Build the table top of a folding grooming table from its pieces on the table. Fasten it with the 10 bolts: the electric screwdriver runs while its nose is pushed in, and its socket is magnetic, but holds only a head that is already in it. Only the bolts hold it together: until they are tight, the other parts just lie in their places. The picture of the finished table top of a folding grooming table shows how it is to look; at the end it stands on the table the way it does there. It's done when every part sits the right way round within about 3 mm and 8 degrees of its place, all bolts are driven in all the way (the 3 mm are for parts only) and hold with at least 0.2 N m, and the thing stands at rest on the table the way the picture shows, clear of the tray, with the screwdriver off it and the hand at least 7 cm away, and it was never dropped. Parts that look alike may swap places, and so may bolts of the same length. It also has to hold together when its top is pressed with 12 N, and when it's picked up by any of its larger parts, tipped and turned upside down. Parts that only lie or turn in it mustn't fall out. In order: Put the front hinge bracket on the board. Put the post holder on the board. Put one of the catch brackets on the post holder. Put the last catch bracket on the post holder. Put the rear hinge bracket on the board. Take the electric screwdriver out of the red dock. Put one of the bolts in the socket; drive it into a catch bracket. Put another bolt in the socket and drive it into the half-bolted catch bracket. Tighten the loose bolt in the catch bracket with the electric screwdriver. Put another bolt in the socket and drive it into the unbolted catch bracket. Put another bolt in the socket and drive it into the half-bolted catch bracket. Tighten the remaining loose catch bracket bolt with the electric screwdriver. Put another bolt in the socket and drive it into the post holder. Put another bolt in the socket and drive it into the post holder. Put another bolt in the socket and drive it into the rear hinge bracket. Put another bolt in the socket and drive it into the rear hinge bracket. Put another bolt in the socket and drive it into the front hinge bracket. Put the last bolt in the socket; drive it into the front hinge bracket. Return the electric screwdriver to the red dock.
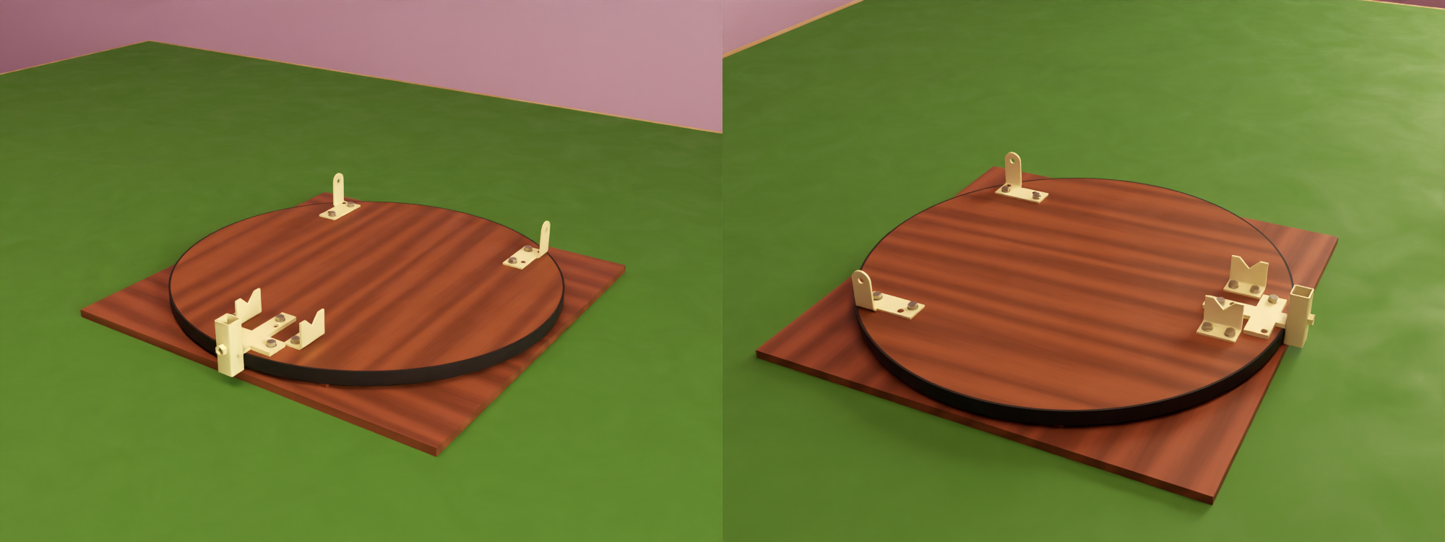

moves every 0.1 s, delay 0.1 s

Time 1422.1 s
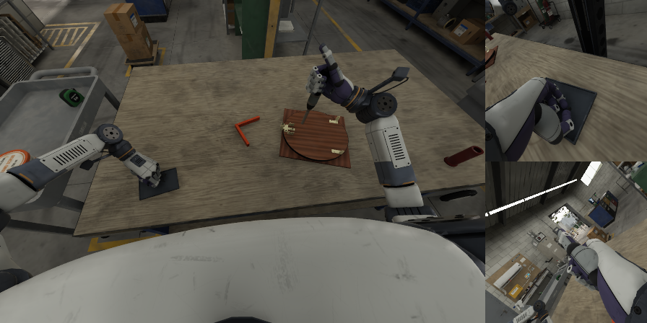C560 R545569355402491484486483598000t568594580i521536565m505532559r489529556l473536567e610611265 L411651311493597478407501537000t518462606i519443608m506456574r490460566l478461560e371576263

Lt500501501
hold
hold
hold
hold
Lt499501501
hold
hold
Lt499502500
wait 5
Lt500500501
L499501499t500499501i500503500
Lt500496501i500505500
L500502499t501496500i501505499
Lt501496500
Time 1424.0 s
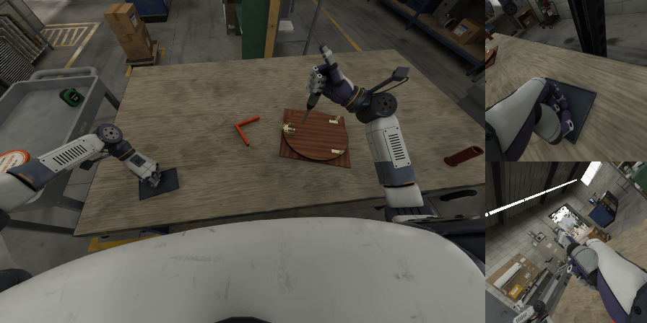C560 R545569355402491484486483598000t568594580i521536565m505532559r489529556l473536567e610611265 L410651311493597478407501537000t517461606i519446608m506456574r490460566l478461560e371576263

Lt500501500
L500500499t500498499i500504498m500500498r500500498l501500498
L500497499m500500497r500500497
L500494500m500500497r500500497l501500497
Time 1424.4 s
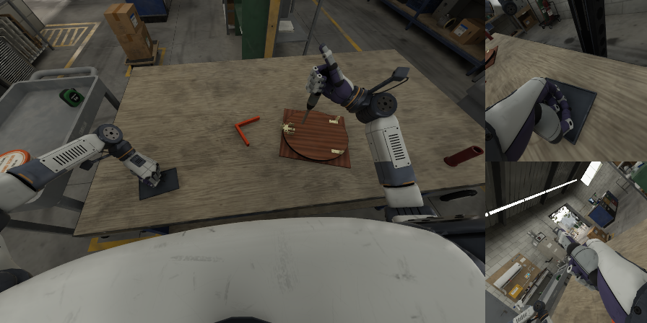C560 R545569355402491484486483598000t568594580i521536565m505532559r489529556l473536567e610611265 L411651311493597478407501537000t517460606i519447608m506456573r490460565l479461560e371576263

L500491500t501497498m500500497r500500497
L500492500m500500497r500500497l500500498
Lm500500497l500500498
Lm500500497r500499498l500500498
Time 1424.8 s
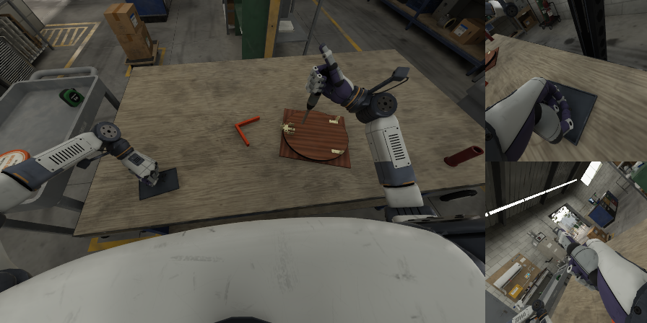C560 R545569355402491484486483598000t568594580i521536565m505532559r489529556l473536567e610611265 L411649311493597478407501537000t518460606i519448608m507456569r490460562l479461556e370575262

Ll500499498
Lr500499498
Lm500500499l500499499
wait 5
Lt500497498
hold
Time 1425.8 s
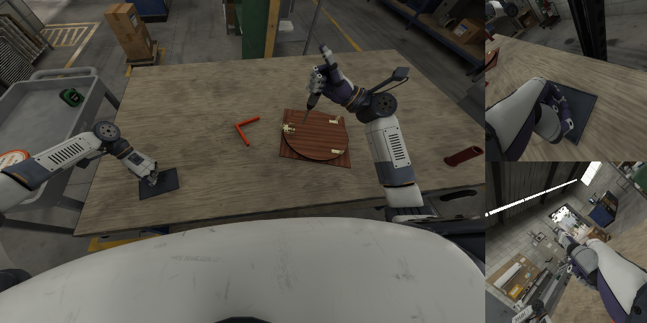C560 R545569355402491484486483598000t568594580i521536565m505532559r489529556l473536567e610611265 L411648311493597478407502537000t518460606i519448608m507456566r490459559l479459554e370575262

hold
hold
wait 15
R495497499500499500500 L500494500
R485492499501495502500 L500482500
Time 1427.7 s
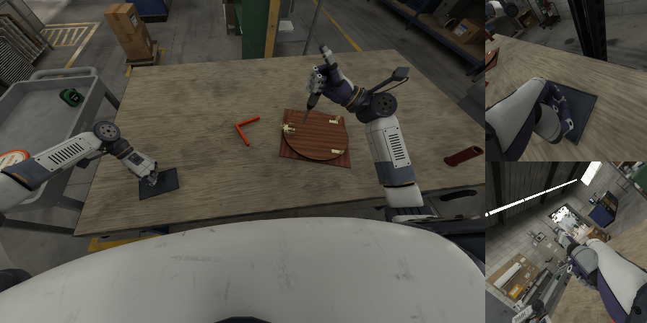C560 R545569355402491484486483598000t568594580i521536565m505532559r489529556l473536567e610611265 L411648311493597478407502537000t518460606i519448608m507456566r490459559l479459554e370575262

R473487499501492505500 L502469503499499499500
R463483499501489507500 L508461507495495498500
R457480499501488508500 L517463515490489497500
R455479500501487508500 L528476524483483495500
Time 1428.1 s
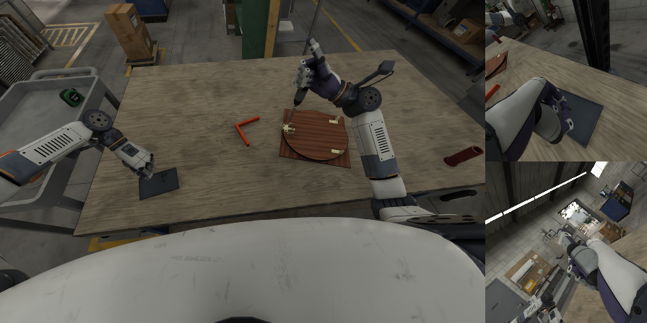C560 R533563355406483472475480595000t568594580i521536565m505532559r489529556l473536567e605613272 L413635313496596474405504532000t518460606i519448608m507456566r490459559l479459553e369572262

R454480500501486508500 L536488530478478493500e522512535
R454480500501486509500 L540494533476475492500
R455480499502487509500 L539496532476475492500t500497499
R458481497502489508500 L539497530477475492500
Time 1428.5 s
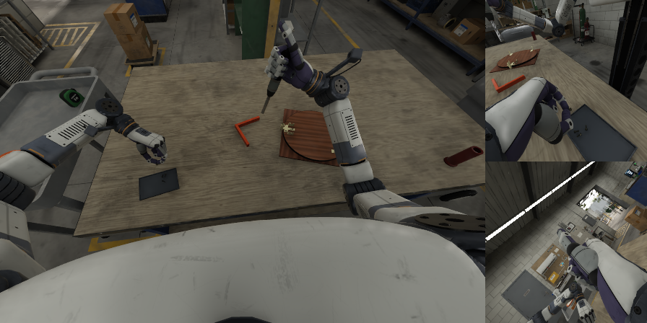C560 R515555354416472454460475588000t568594580i521536565m505532559r489529556l472536567e590615285 L428630324516584448402518498000t517460606i519448608m507456566r490459559l479459553e377576274

R463482497501490506500 L539497529477475493500
R468485499501491505500 L540498527477475493500e517514513
R474488500501492505500 L540498527477475493500
R478490500501494504500e480496512 L539497528477474493500
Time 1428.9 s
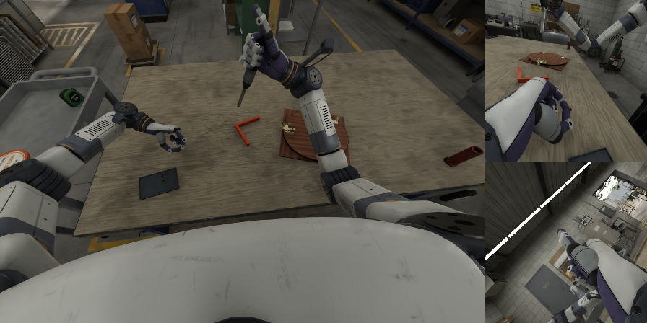C560 R500547353427465442450469581000t568594580i521536565m505532559r489529556l472536567e576614294 L446627335545560434411520458000t517460606i519448608m507456566r490459559l479459553e386583282

R485492499500496503500 L539497529477474493500e516524498
R493496499 L540498528477474493500
L540498526477475493500e514528491
L536497524479476493500
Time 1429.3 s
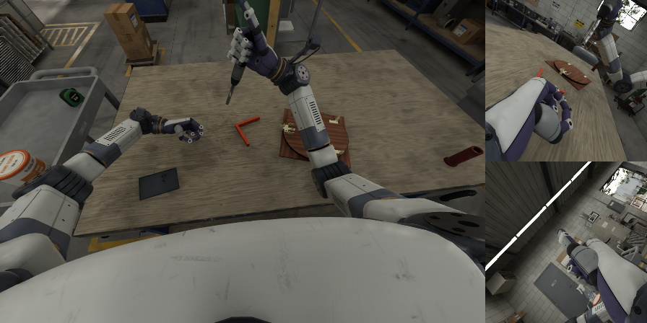C560 R495545353431462438448467578000t568594580i521536565m505532559r489529556l472536567e569613298 L463625347572533439434508426000t517460606i519448608m507456566r490459559l479459553e393591283

R500499500 L533497522480478494500
L528496518483481495500e506513492
R500499500501500500500 L525497514486484495500
L520497511490487496500e506513492
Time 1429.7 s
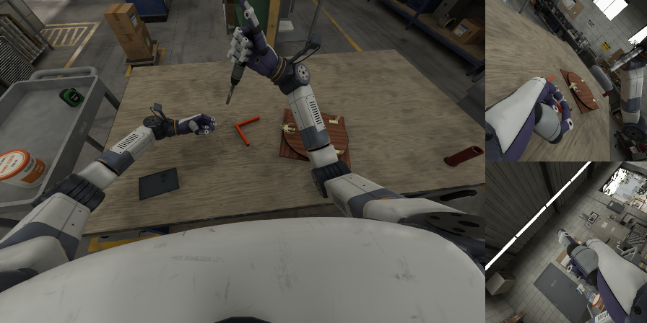C560 R495545353431462438448467579000t568594580i521536565m505532559r489529556l472536567e569613298 L477623356589512456457489410000t517460606i519448608m507456566r490459559l479459553e397598280

L513498508493491498500
L506499504
L502500501499498500500
hold
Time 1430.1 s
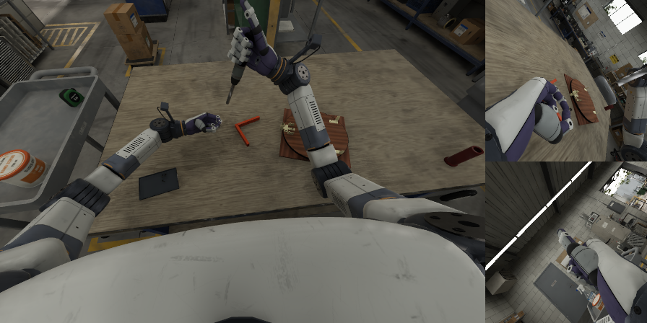C560 R495545353431463438448466578000t568594580i521536565m505532559r489529556l472536567e569613298 L482622360593506465466482408000t517460606i519448608m507456566r490459559l479459553e398601279

hold
hold
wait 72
R499502499501499500500 L500500500499501500500
R496511496502496500500 L500500500496505499500
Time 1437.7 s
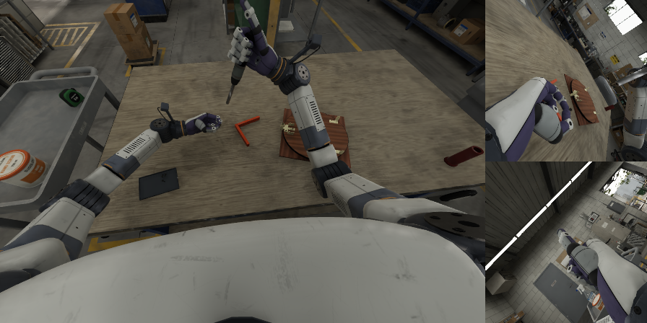C560 R496545353431463438448466578000t568594580i521536565m505532559r489529556l472536567e569613298 L482622359593506465466482407000t517460606i519448608m507456566r490459559l479459553e398601278

R493522494503493500500 L501500500493509498500
R492529494504490500500 L501501501493510497500
R491531494504490500500 L500501500495508498500
R492530494504490500500 L500500500497504499500
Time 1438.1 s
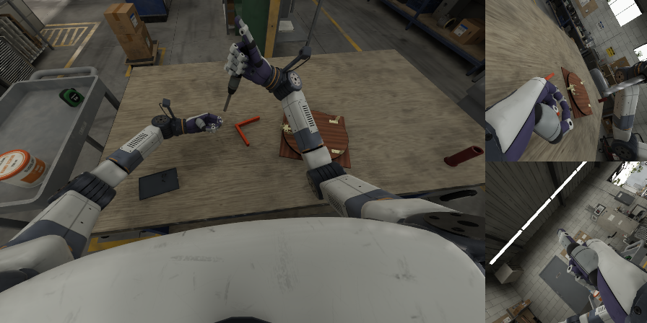C560 R493554351438465430440463571000t568594580i521536565m505532559r489529556l472536567e566614297 L482622359589500454456476414000t517460606i519448608m507456566r490459559l479459553e402600283

R493525494504491500500
R494520494503493500500
R496514496502495500500
R498507498
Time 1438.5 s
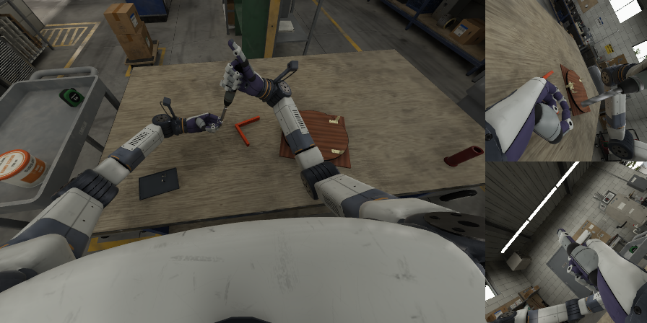C560 R491565348447467422433461563000t568594580i521536565m505532559r489529556l472536567e562614298 L482622359588498453454475415000t517460606i519448608m507456566r490459559l479459553e403600284

R500501499
hold
R500499499501500500500
R500500500
hold
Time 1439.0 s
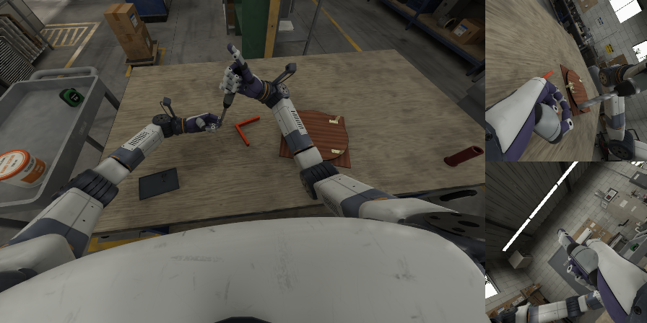C560 R490566348448468421432460562000t568594580i521536565m505532559r489529556l472536567e561614298 L482622359588499453454475415000t517460606i519448608m507456566r490459559l479459553e403600284

hold
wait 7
Lt500497498
hold
hold
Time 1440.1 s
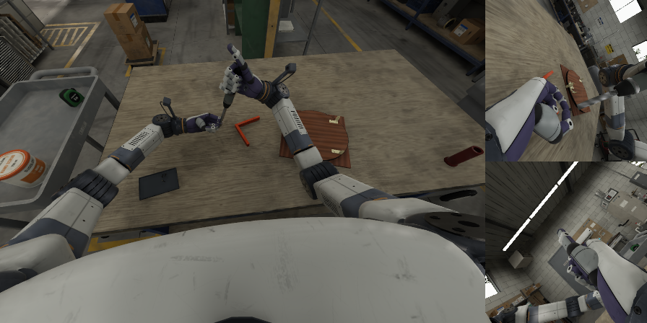C560 R491566348448468421432460561000t568594580i521536565m505532559r489529556l472536567e561614298 L482622359588498453454475415000t517460606i519448608m507456566r490459559l479459553e403600284

hold
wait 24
L500498499
L500496499
L500496499
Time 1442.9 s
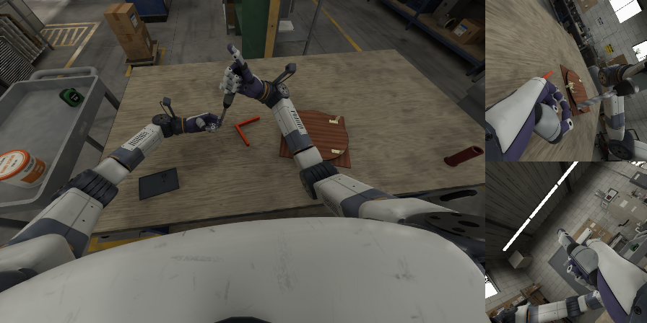C560 R491566348448468421432460561000t568594580i521536565m505532559r489529556l472536567e561614298 L482621359588499453454475415000t517460606i519448608m507456566r490459559l479459553e403600284

L500496500
L500496500
L501496500
L501497500
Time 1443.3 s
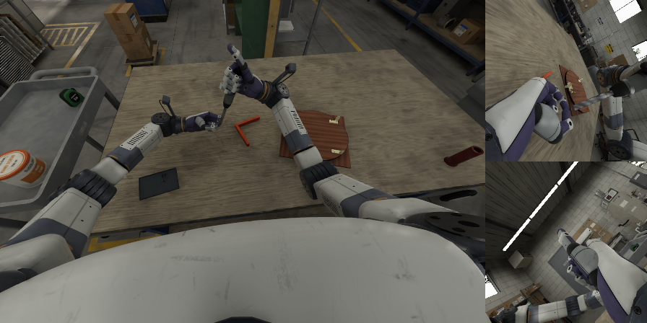C560 R491566348448468421432460561000t568594580i521536565m505532559r489529556l472536567e561614298 L482620359588498453454475415000t517460606i519448608m507456566r490459559l479459553e402599284

L501498501
hold
L500499500
hold
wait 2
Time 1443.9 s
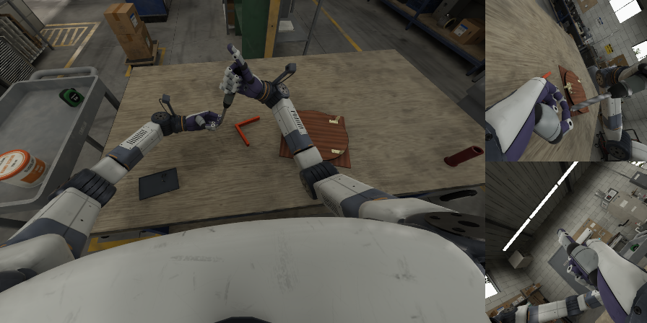C560 R491566348448468421432460561000t568594580i521536565m505532559r489529556l472536567e561614298 L482619359588499453454475415000t517460606i519448608m507456566r490459559l479459553e402599284

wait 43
L501499500
hold
L501498499
hold
hold
L501499500
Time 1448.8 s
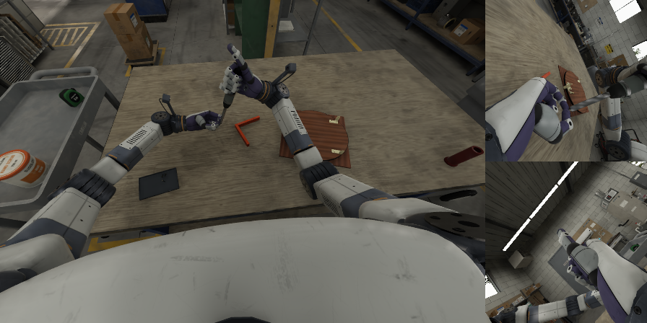C560 R491566348448468421432460561000t568594580i521536565m505532559r489529556l472536567e561614298 L482618359588499453454475415000t517460606i519448608m507456566r490459559l479459553e402599284

L501498500
L501498500
L501498500
hold
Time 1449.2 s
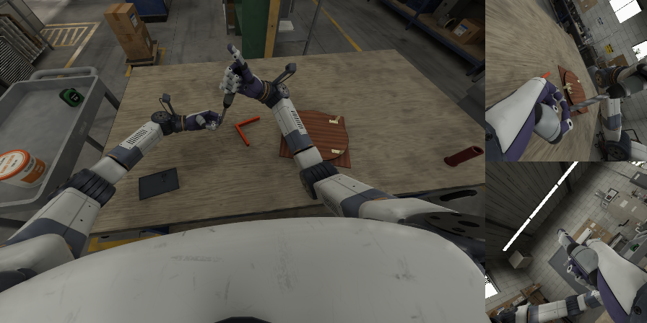C560 R491566348448468421432460561000t568594580i521536565m505532559r489529556l472536567e561614298 L483618359588499453454475415000t517460606i519448608m507456566r490459559l479459553e402599284

hold
hold
L500499500
hold
hold
hold
hold
hold
Lt501497499
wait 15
Lt501497498
hold
hold
hold
hold
hold
L500500500t500499499i500502499
Lt500500501i500501500
Lt500502500i500498500
Lt500505500i499495500
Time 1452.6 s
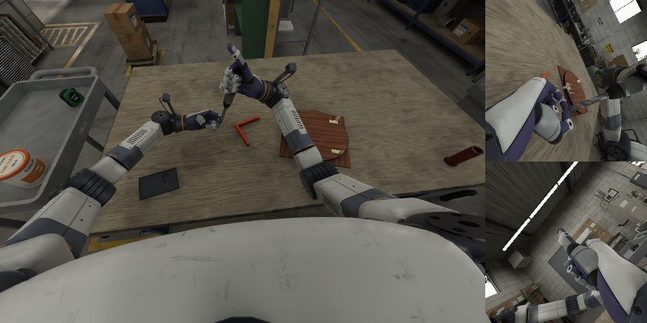C560 R491566348448468421432460561000t568594580i521536565m505532559r489529556l472536567e561614298 L483618359588498453454475415000t517461606i519448608m507456566r490459559l479459553e402599284

Lt500504500
Lt500501500
Li500498500m500500502r500500502l500500501
Lm500501505r500502503l500500502
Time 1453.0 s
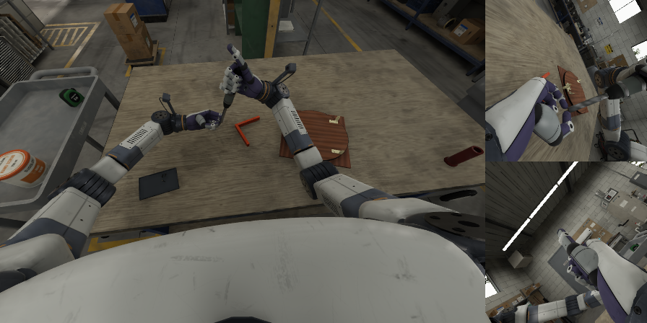C560 R491566348448468421432460561000t568594580i521536565m505532559r489529556l472536567e561614298 L483618359588498453454475415000t517464606i518443608m507456566r490459559l479459553e402599285

Lr500502503l500500503
Lm500500502r500500502l500500502
L498500501m500500501r500500502
L493500503r500499501l500501501
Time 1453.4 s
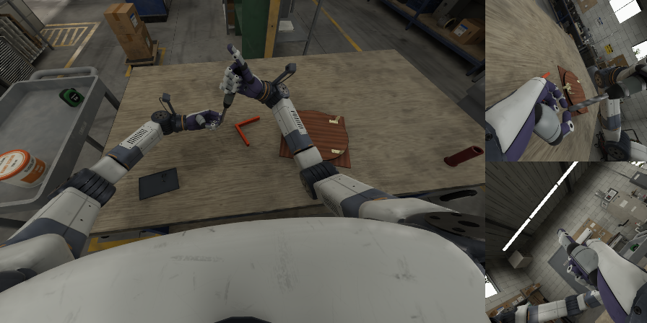C560 R491566348448468421432460561000t568594580i521536565m505532559r489529556l472536567e561614298 L483618359588498453454475415000t517464607i518442608m507457570r490461562l478459556e402599284

L486501507m500500502r500500502l501501502
L479503509l501501502
R507499503500502499500 L485502510502499503500t500501500m500500502r500500502l500500501
R519500509500505497500e519498500 L503496508504497511500m499500502l500501501
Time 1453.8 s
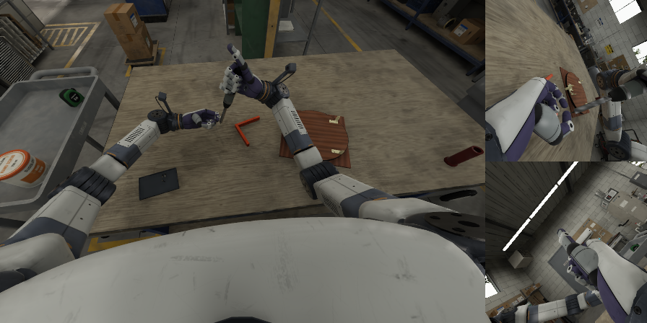C560 R491566348448468421432460561000t568594580i521536565m505532559r489529556l472536567e561614298 L477618362588499453454475415000t517464606i518442608m507457572r490460564l479460558e402598286

R533500515500509494500 L522490508507495519500t501500500r500500502
R544500520500511492500 L534486509509492526500
R550500521500513491500 L538484510510491529500t500499499i500502499r499500500e485454520
R553499523499513490500 L539482511511490531500t500497499i500504498m500499498r500500498l500499498
